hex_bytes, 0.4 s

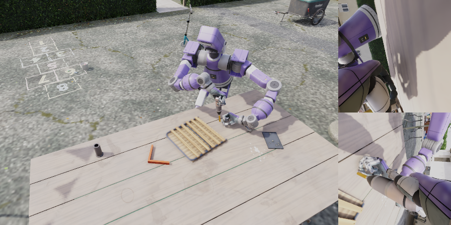R 322 870 1069, 7 63 -78, 95 19 24, 0, tips 70 93 79, 21 40 87, 5 39 75, -12 43 47. L 365 1046 1124, -89 46 -2, 3 0 -100, 0, tips 18 -41 106, 19 -54 107, 7 -44 67, -10 -42 60. Base. Camera 1063, -1 64 76, 100 1 0

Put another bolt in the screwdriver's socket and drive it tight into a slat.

7FE803804800800800FFF80080080080080080080080080080080080083E7FD87C80F7F77FEFEE800800800800800800800800800800800800800800800
